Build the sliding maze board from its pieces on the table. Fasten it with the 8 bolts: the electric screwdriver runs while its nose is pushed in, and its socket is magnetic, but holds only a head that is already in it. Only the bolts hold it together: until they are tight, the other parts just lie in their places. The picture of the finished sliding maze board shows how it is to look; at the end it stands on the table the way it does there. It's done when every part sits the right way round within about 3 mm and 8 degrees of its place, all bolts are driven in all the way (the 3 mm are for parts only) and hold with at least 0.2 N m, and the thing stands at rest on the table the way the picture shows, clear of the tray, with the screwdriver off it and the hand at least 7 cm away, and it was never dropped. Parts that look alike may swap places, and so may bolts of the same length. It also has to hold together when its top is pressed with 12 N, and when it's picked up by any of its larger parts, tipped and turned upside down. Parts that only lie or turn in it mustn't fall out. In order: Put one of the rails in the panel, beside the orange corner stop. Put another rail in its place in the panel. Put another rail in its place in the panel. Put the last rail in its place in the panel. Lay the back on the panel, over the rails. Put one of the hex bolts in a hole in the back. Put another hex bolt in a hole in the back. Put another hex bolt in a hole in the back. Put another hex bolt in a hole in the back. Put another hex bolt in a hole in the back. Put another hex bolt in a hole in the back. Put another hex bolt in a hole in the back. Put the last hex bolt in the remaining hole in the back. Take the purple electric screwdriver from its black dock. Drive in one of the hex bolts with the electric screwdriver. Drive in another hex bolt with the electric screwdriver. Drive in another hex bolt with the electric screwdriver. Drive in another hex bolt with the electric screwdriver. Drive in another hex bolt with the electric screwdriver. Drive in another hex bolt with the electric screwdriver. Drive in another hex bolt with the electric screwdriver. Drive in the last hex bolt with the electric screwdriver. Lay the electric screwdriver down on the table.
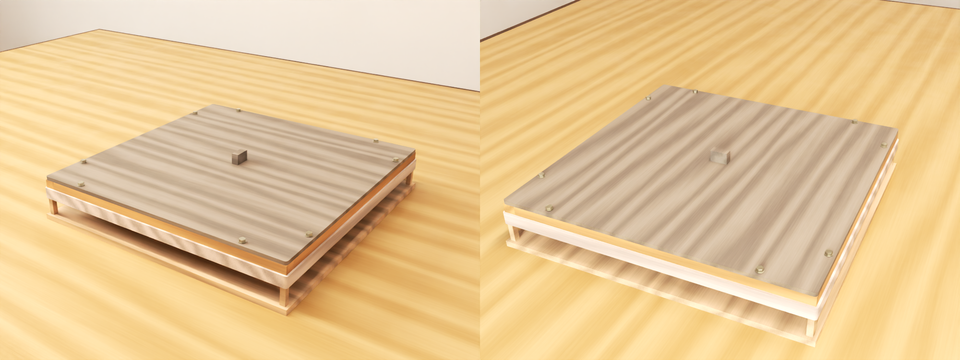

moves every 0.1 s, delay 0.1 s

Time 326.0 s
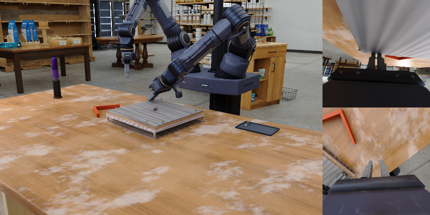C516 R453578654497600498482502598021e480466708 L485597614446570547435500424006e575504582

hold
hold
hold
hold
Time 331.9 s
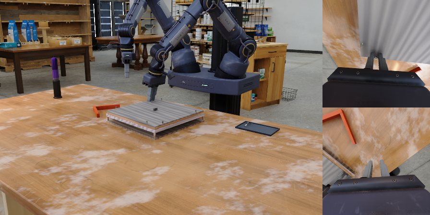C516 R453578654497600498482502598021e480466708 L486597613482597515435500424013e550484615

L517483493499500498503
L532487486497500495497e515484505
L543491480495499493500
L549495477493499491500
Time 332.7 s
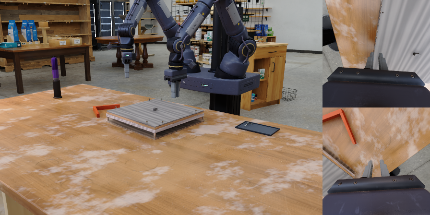C516 R453578654497600498482502598021e480466708 L520591597504600498436501423013e562471621

L554500477489500487500e497494515
L553499476489500486500
L553498476488499486500
L553499475488499486500
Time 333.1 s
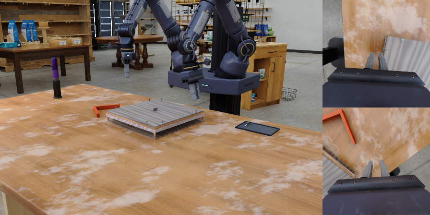C516 R453578654497600498482502598021e480466708 L544591587524595482437501422013e561469627

L553499476489499486500
L553499476489500487500
L553499476489500487500e478512510
L553501476489500488500
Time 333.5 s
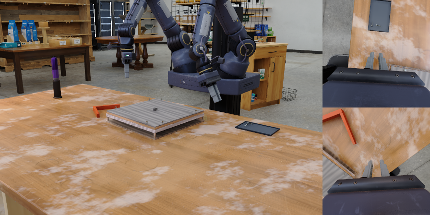C516 R453578654497600498482502598021e480466708 L566591576541585468438501422013e554472631

L549505478490500489500
L543511480492500491500
L532519485493500492500
L519525491495500494500
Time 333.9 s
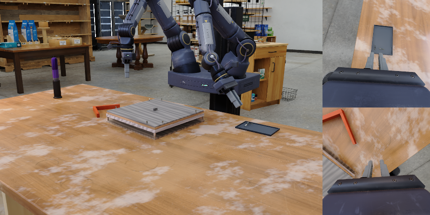C516 R453577654497600498482502598021e480466708 L585596568553574458438500421013e540485630

L509525496497500496500
L503521498
L501514499499500500500
hold
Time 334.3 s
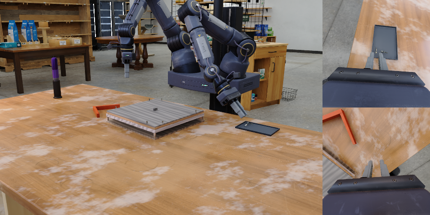C516 R453578654497600498482502598021e480466708 L587605566556571456438500421013e531498629

hold
hold
hold
L501500501
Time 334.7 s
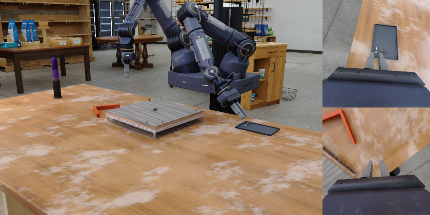C516 R453578654497600498482502598021e480466708 L587605566556571456438500421013e531499629

hold
hold
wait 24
L500501500
L500503501500499500500
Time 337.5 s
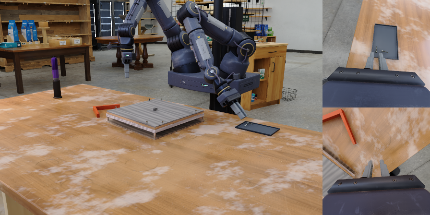C516 R453578654497600498482502598021e480466708 L587605566556571456438500421013e531499629

L501505501
L501506501
L501505501
L501503500
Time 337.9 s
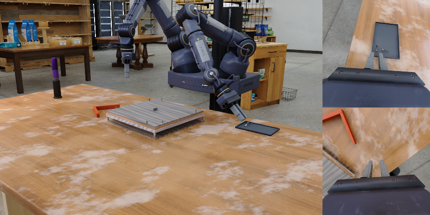C516 R453578654497600498482502598021e480466708 L587608567556571457439500421013e530501629

L501502500
L503501499
L505500497
L506500497
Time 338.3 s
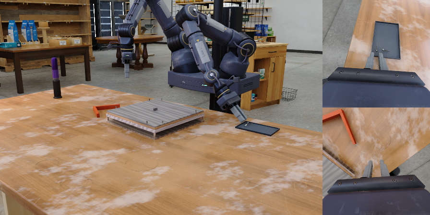C516 R453578654497600498482502598021e480466708 L587608566556571457439500421013e530502628

L506500497
L508500495500499500500
L510500494
L510501494
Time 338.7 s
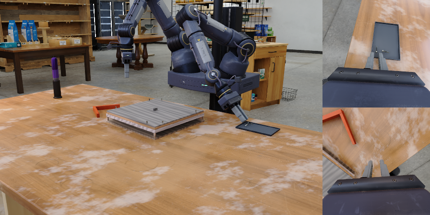C516 R453578654497600498482502598021e480466708 L589608565556571457439500421013e531502626

L508502495
L507501496
L507501496
L505502497
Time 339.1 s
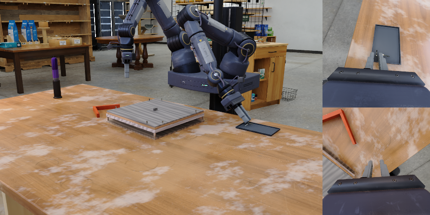C516 R453578654497600498482502598021e480466708 L591608563556571457440500420013e531503624

L503503499
L502503499500500500487
hold
hold
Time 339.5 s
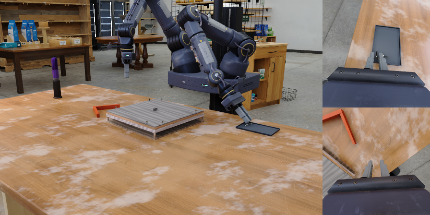C516 R453578654497600498482502598021e480466708 L591608563557571458440500420013e531503624

hold
hold
hold
L499500496
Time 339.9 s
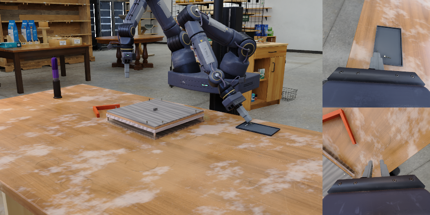C516 R453578654497600498482502598021e480466708 L592608564557571458440501420000e532503623

L499491496
L500479498499501502500
L497469501499500504500
L491464501500499507500
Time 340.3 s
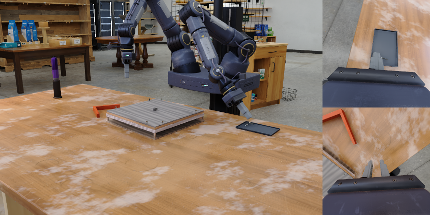C516 R453578654497600498482502598021e480466708 L591600562555572457440498420000e536493625

L478464500501498511500
L466468500502497513500e547451505
L455478500502496514500
L449488500502496515500
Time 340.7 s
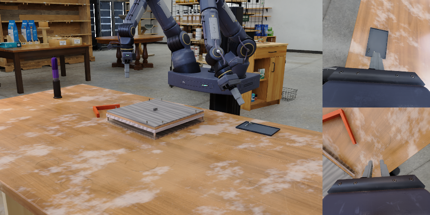C516 R454578654497600498482502598021e480466708 L577587562542582461444489418000e555473627

L446496501502495516500
L446501502503495516500
L447502503504495517500
L446501502504495518500
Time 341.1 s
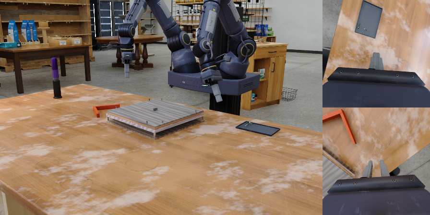C516 R453578654497600498482502598021e480466708 L553587563523592467454481413000e561470624

L448500502504495517500
L450499502504495517500
L450499502505495517500
L450500502505495517500
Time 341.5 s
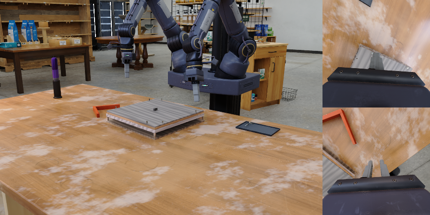C516 R453578654497600498482502598021e480466708 L530587564502597474467476409000e564472618

L452501501506494517500
L452500501506494517500
L450499501506495517500
L449499501507495516500
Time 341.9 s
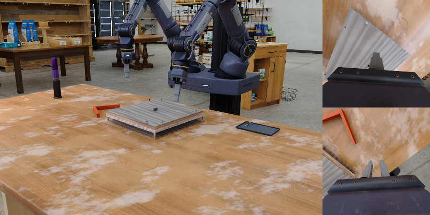C516 R453578654497600498482502598021e480466708 L508587564480596482481478404000e564476611

L448499500507495516500
L447499501507495516500
L446498502507495515500
L445498501508495515500
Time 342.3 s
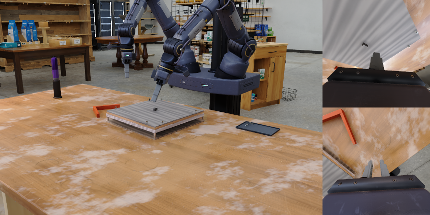C516 R453578654497600498482502598021e480466708 L484586564459591490493486401000e561485604

L447499500507496514500
L449500500507496513500
L453503501506497511500
L461506501505498509500
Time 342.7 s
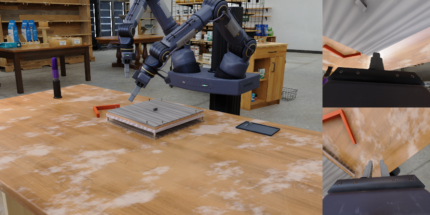C516 R453578654497600498482502598021e480466708 L462586564444582497500496400000e554497598

L467510501504498507500
L478513500502499505500
L489515500
L497513500
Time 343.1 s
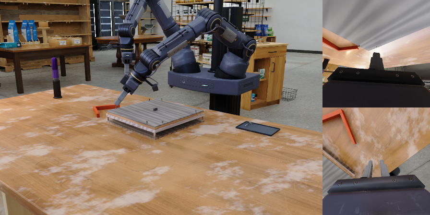C516 R453578654497600498482502598021e480466708 L451591564438578499502501400000e549508596

L500508501
hold
hold
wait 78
L504494501e500494503
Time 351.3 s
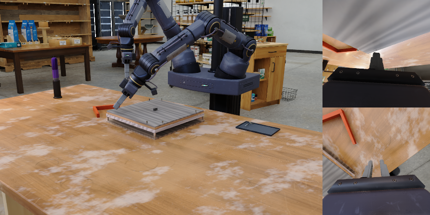C516 R453578654497600498482502598021e480466708 L451593564437578499502500400000e548509596

L509486501500499500514
L521484498501498499513
L535489495502497497500
L546495494502496496500
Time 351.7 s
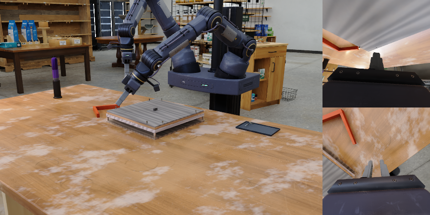C516 R453578654497600498482502598021e480466708 L457589563438579498504501400009e554501596

L552498496503494496500
L556500496503493495500
L555501495503493495500
L556502495504492494500
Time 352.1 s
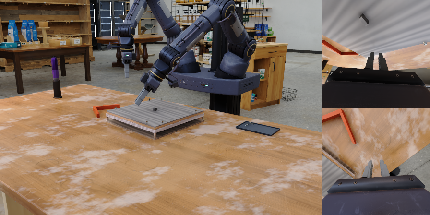C516 R453578654497600498482502598021e480466708 L480588561444583496514504401013e567490595

L556502495504492494500
L557503495503491494500
L556503495503491494500
L556502494503490494500
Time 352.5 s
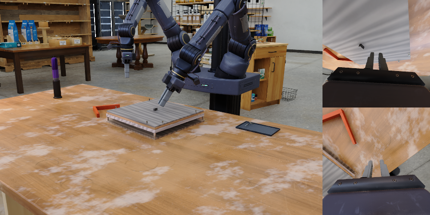C516 R453578654497600498482502598021e480466708 L504590559452587493527508404013e579482596

L555501494503490494500
L554502494503490494500
L553502494503490494500
L554502494502490493500
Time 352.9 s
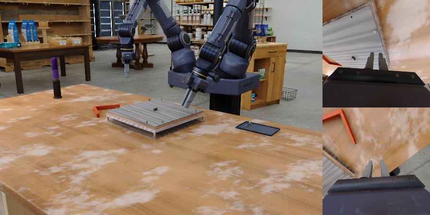C516 R453578654497600498482502598021e480466708 L528591556461591491542509410013e588477598

L554502495502490494500
L553502495501490495500
L553501494501490494500e511493507
L555501493501491494500
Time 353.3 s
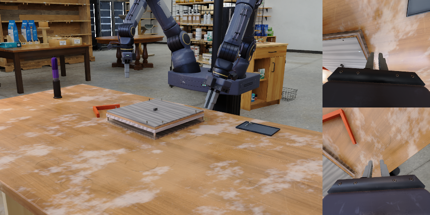C516 R454578654497600498482502598021e480466708 L552592553471595487556507418013e595473601

L554501493501491495500
L555502493500491496500
L552501495500492496500
L549500496500493496500
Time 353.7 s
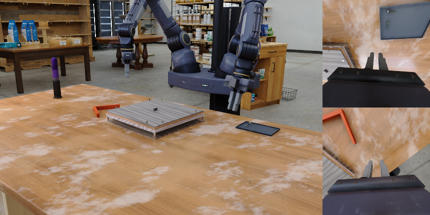C516 R454577654497600498482502598021e480466708 L576592550479597485567503426013e603471602

L541499498500495497500
L534499498500496498500
L527500498500497498500
L516500499500498499500
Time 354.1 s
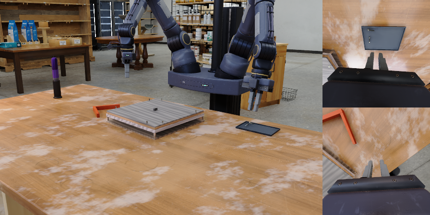C516 R454577654497600498482502598021e480466708 L592592549484597484573501432013e608471603

hold
L501499501
hold
hold
hold
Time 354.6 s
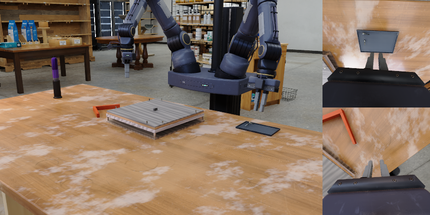C516 R454577654497600498482502598021e480466708 L595593548485597484574500432013e609471603

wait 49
L500501503500500499518
L499505509502499498500
L498511516505499496500
L498515522508498493500
L497518525509497492500e468507491
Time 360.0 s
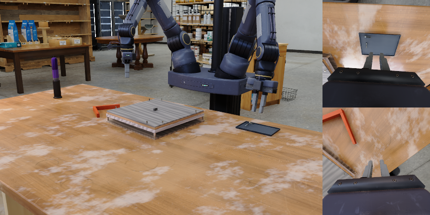C516 R454577654497600498482502598021e480466708 L595596553489599489575500433031e604472601

L498520523508497492500
L499520518507498494500
L499517510504499497500
L500513504
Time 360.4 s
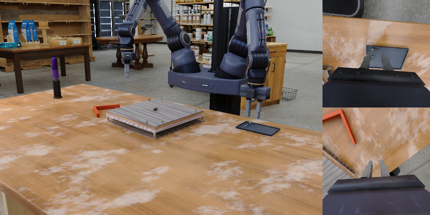C516 R453578654497600498482502598021e480466708 L594605562500600500577500436031e594477597

L500507501
hold
hold
hold
